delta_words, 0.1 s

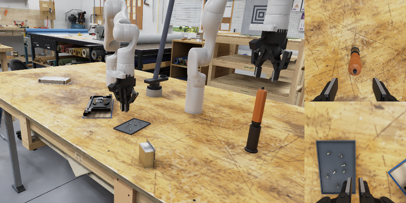R -103 358 1026, 0 100 0, -84 0 55, 12. L 397 152 834, 0 100 0, -47 0 88, 60. Camera 1203, 1 31 95, 100 -5 0

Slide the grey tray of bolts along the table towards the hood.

R left 4 down 21 near 5 tipaway 0 L right 0
